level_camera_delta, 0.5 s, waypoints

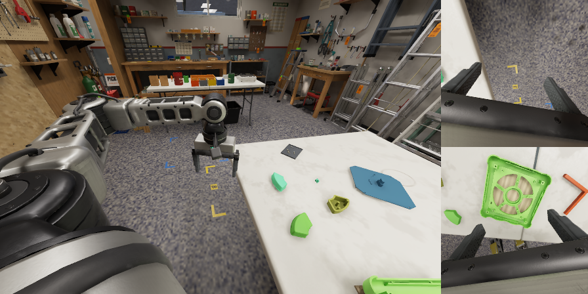R 455 191 -15, 0 100 0, 50 0 -87, 110. L -15 337 350, 0 100 0, -98 0 17, 110. Base. Head 40 35. Camera 482, 0 57 82, 100 0 0

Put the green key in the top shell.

R508501458500510500500 L542500497500511500500 B500500395 E499500
